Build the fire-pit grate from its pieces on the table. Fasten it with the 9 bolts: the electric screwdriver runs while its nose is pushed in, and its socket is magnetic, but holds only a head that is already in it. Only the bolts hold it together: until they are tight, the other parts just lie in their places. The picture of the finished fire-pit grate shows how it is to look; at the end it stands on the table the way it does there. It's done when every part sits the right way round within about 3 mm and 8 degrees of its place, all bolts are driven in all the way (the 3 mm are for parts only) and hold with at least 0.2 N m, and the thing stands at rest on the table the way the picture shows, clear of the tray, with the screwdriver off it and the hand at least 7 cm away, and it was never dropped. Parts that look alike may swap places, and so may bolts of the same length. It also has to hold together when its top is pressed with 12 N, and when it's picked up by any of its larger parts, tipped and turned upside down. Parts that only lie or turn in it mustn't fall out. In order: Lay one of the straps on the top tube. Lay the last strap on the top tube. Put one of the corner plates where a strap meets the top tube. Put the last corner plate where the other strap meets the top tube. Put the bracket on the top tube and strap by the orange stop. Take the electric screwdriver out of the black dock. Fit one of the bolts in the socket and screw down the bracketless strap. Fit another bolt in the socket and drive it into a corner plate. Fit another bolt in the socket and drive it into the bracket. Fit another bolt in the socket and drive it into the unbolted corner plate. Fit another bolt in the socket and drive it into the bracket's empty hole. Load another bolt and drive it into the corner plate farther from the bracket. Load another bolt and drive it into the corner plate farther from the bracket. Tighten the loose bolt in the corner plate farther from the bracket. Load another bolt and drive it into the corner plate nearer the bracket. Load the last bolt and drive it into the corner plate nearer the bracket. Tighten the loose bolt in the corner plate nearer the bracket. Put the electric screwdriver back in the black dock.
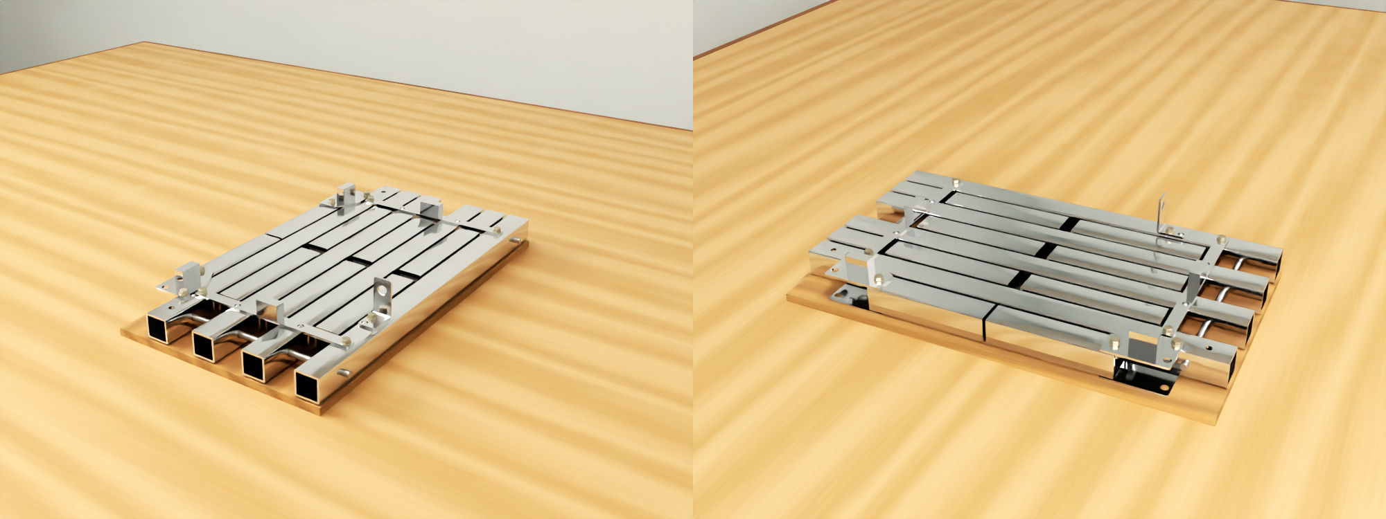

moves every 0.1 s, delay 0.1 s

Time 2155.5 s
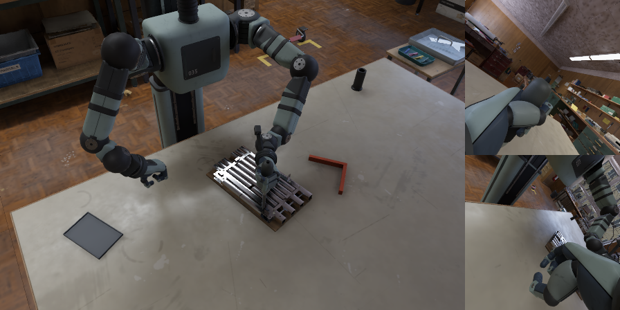C545 R448717429505600495568500574005t515527590i515552592m505536562r492534555e439616446 L520692407433491427426508567000t531445585i516472562m504473561r493476556e562664506

Lt497495497
hold
Lm501490486
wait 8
Lt498494497
hold
Lm500490486
hold
hold
hold
hold
hold
Li503492483
hold
hold
hold
Lt498494496
hold
hold
Li502492482
hold
Lm499490486
hold
hold
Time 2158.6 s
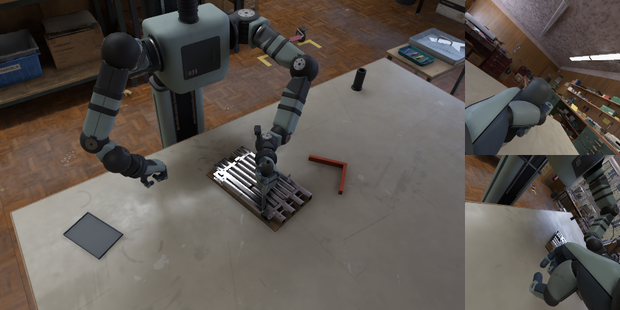C545 R448717429505600495568500574005t515527590i515552592m505536562r492534555e439616446 L520692407433491427426508567000t531445585i516472562m504473561r493476556e562664506

hold
Li501492483
Lm500490486
hold
hold
hold
Lm501490486
Lt497494497
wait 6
Li502492483
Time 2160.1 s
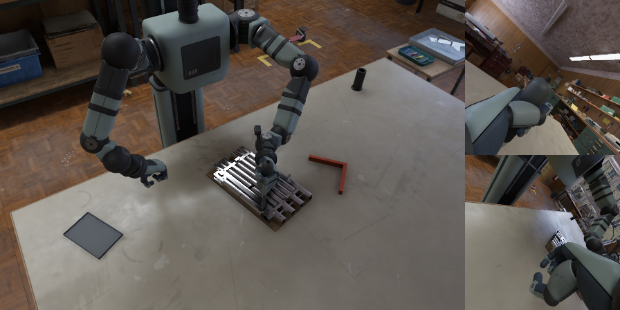C545 R448717429505600495568500574005t515527590i515552592m505536562r492534555e439616446 L520692407433491427426508567000t531445586i516472562m505473561r493476556e562664506

hold
Lt498494496
hold
Lm500490486
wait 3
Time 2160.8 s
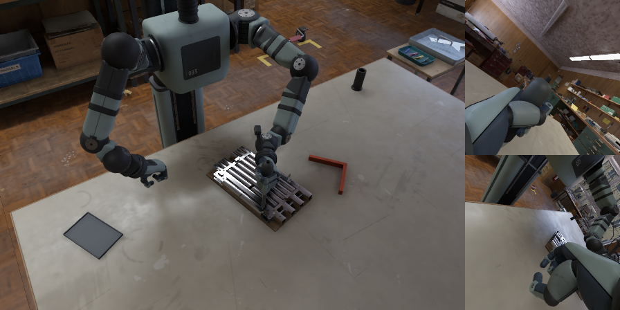C545 R448717429505600495568500574005t515527590i515552592m505536562r492534555e439616446 L520692407433491427426508567000t531445586i516472562m505473561r493476556e562664506

hold
hold
hold
hold
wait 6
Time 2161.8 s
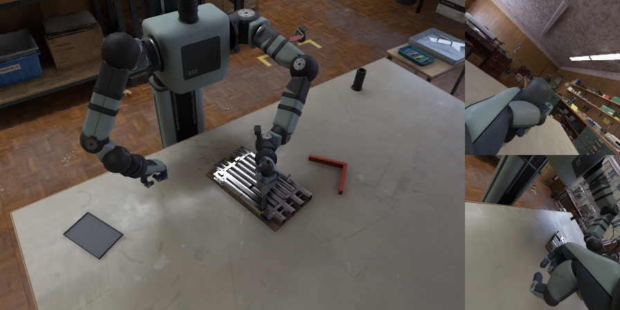C545 R448717429505600495568500574005t515527590i515552592m505536562r492534555e439616446 L520692407433491427426508567000t531445586i516472562m505473561r493476556e562664506

hold
Lm499490486
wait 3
Lm500490486
L500500502
L499502502
L499502502
L499501501t498493496m501490486
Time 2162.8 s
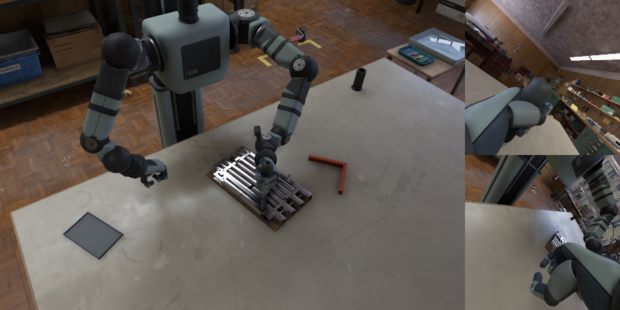C545 R448717429505600495568500574005t515527590i515552592m505536562r492534555e439616446 L520693407433491427426508567000t531445586i516472562m504473561r493476556e562665506

L500501501
L500501502
L500500502
L500500502
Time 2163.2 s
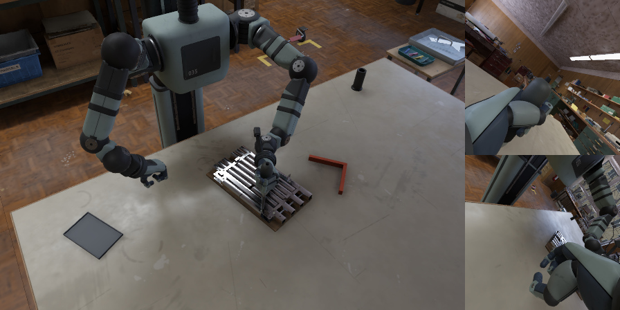C545 R448717429505600495568500574005t515527590i515552592m505536562r492534555e439616446 L520694407433491427426508567000t531445586i516472562m505473561r493476556e562665505

L500500502
L500500502
Lt497494496
hold
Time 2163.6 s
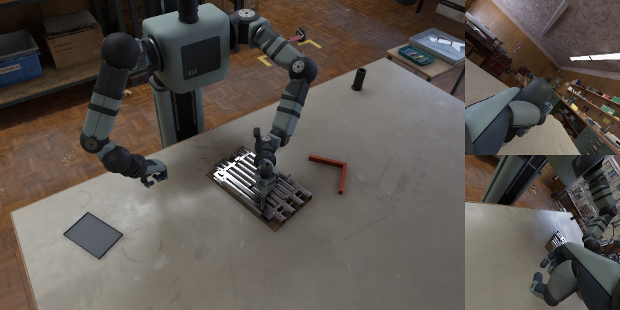C545 R448717429505600495568500574005t515527590i515552592m505536562r492534555e439616446 L520694407433491427426508567000t531445585i517472562m505473561r493476556e562666505

hold
hold
Lm500490486r500488489
hold
Li503492483
Lr499488489
hold
hold
hold
hold
Li502492483r498488489
hold
hold
Lm499490486
hold
Lt498495497
hold
hold
Lm500490486
hold
hold
hold
Li501492482m501490486
hold
hold
hold
hold
hold
hold
hold
hold
Li502492483
hold
Lm500490486
hold
Lr499488489
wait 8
Lt497495497
hold
hold
hold
hold
hold
Lm499490486
hold
hold
hold
Lm500490486
hold
hold
hold
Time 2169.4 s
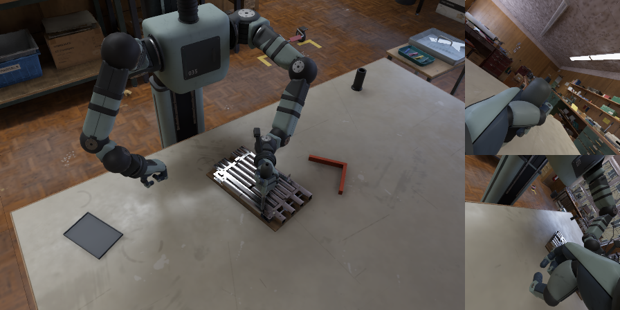C545 R448717429505600495568500574005t515527590i515552592m505536562r492534555e439616446 L520694407433491427426508567000t531445585i516472562m504473561r493476556e562666505

Lm501490486
Lt498495497
hold
hold
hold
hold
hold
hold
hold
hold
hold
Lt498494497m500490486
hold
hold
hold
hold
hold
hold
Lt498494496
hold
hold
hold
hold
hold
hold
hold
hold
hold
hold
Lm499490486
hold
hold
hold
Lm500490486
hold
Lt497494496
hold
Lm501490486
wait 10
Lm500490486
hold
hold
hold
hold
hold
hold
Lt498494497
hold
hold
hold
hold
Lt498494496
hold
hold
hold
Lm499490486
hold
hold
hold
hold
Lm500490486
hold
Lm501490486
hold
hold
hold
hold
hold
hold
L500501502
L500504502
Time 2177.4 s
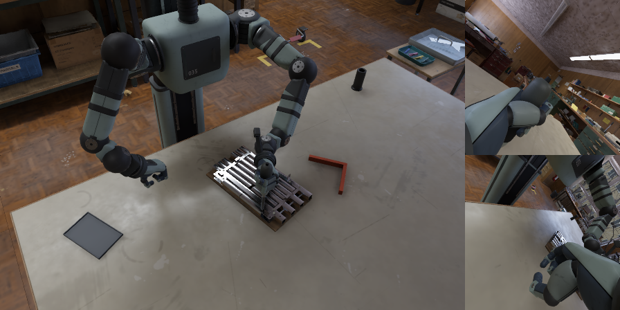C545 R448717429505600495568500574005t515527590i515552592m505536562r492534555e439616446 L520694407433491427426508567000t531445586i516472562m505473561r493476556e562666505

L500505502
L500506502i502492483
hold
L501505501
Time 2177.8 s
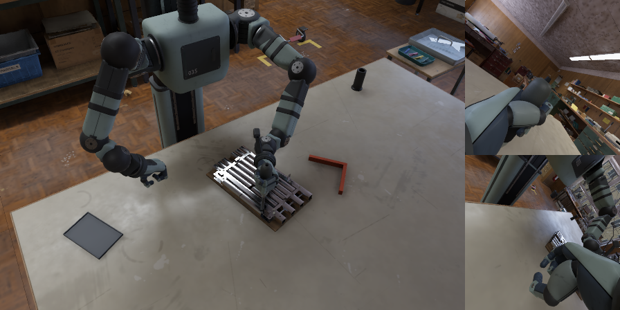C545 R448716430505600495568500574005t515527590i515552592m505536562r492534555e439616446 L520695407433491427426509567000t531445585i516472562m505473561r493476556e561667505

hold
hold
L501505502
Lm499490486
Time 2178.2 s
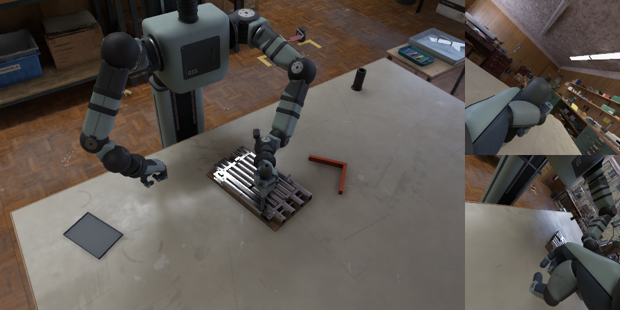C545 R448716430505600495568500574005t515527590i515552592m505536562r492534555e439616446 L520695407432491427426509567000t531445585i516472562m505473561r493476556e561667505

hold
hold
Lt497494497
L501505502
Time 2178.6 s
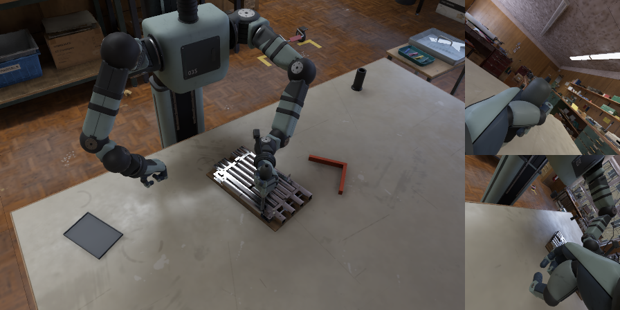C545 R448716430505600495568500574005t515527590i515552592m505536562r492534555e439616446 L520695407433491427426509567000t531445586i516472562m504473561r493476556e561667505

hold
hold
L501505502m500490486
hold
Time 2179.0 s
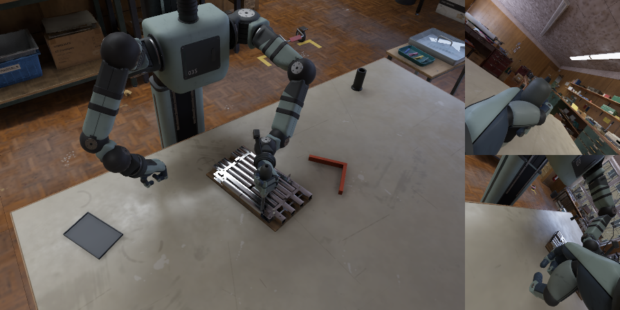C545 R448716430505600495568500574005t515527590i515552592m505536562r492534555e439616446 L520696407433491427426509567000t531445586i516472562m504473561r493476556e561667505

hold
hold
L501505501
hold
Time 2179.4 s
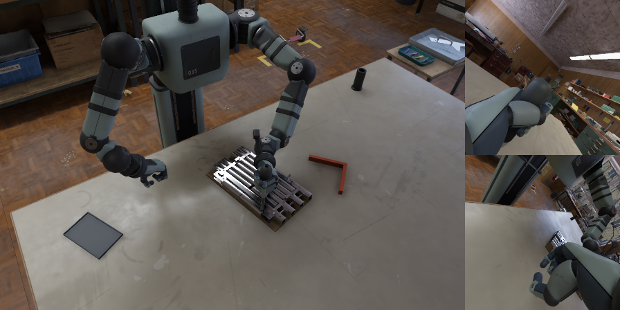C545 R448716430505600495568500574005t515527590i515552592m505536562r492534555e439616446 L520696407433491427426509567000t531445586i516472562m504473561r493476556e561667505

hold
Lt497494496
Lm501490486
L501505502
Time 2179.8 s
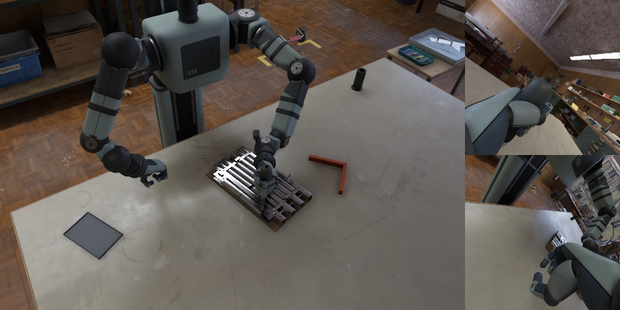C545 R448716430505600495568500574005t515527590i515552592m505536562r492534555e439616446 L520696407433491427426508567000t531445586i516472562m504473561r493476556e561667505

L501505503
hold
hold
Lm500491485
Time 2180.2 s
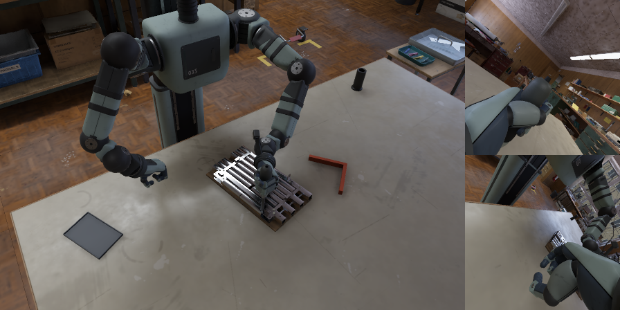C545 R448716430505600495568500574005t515527590i515552592m505536562r492534555e439616446 L520696407433491426426509567000t531445586i516472562m505473561r493476557e561667505

Lt498494496
L501505502
hold
hold
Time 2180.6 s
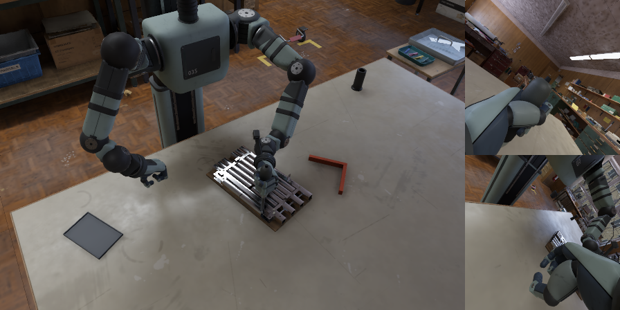C545 R448716430505600495568500574005t515527590i515552592m505536562r492534555e439616446 L520696407433491427426509567000t531445585i516472562m505473561r493476557e561667505

Lm499490485r499489488
hold
Le489492491
hold
hold
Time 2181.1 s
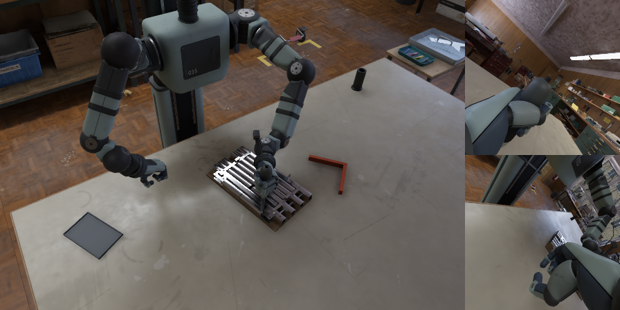C545 R448716430505600495568500574005t515527590i515552592m505536562r492534555e439615445 L520696407432491427426509567000t531445585i516472562m504473561r493476556e558664503

Li501492482
Lt498495497
L501504502
L500503501
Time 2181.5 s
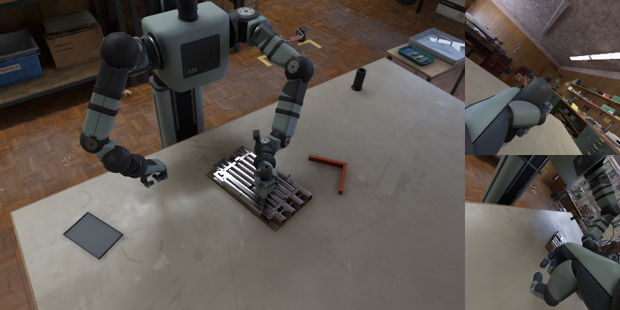C545 R448716430505600495568500574005t515527590i515552592m505536562r492534555e439616445 L520696407433491427426509567000t531445585i516472562m504473561r493476556e558664503

L500501501
L501500502m500490485
L501500502t497495497
L501500502
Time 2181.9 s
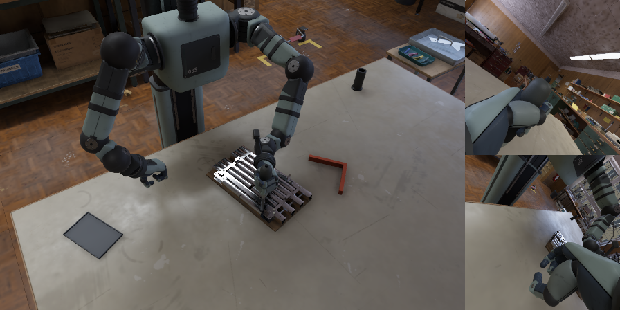C545 R448716429505600495568500574005t515527590i515552592m505536562r492534555e439616446 L520696407433491427426508567000t531445585i516472562m504473561r493476556e559663503

L500499503i502492482
L500499503
L501497502
L500496502
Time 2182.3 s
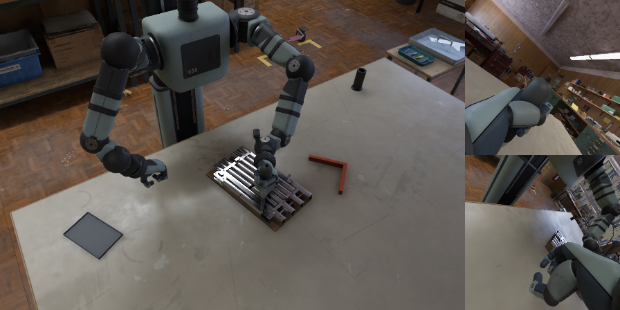C545 R448717429505600495568500574005t515527590i515552592m505536562r492534555e439615446 L520695407433491427426508567000t530445585i516472562m504473561r493476556e559663503

L500494502m501490485
L500491502
R500499502 L500490502
L500494502r498488489
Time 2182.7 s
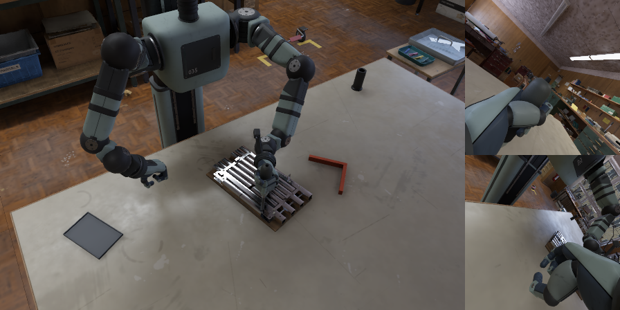C545 R448716429505600495568500574005t515527590i515552592m505536562r492534555e439615446 L520693407433490427426508567000t530445585i516472562m505473561r493476556e559661503

Lm500490486
hold
hold
Lr499488489
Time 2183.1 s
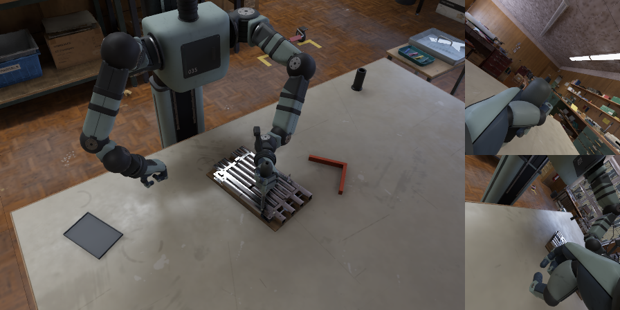C545 R448717429505600495568500574005t515527590i515552592m505536562r492534555e439615446 L520693407433491427426508567000t530445585i516472562m505473561r492476556e559661503

hold
Lt498494497
Li502492483
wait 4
Lr499488489
hold
L503497501m500490486
L510492498500499500500
L517490495
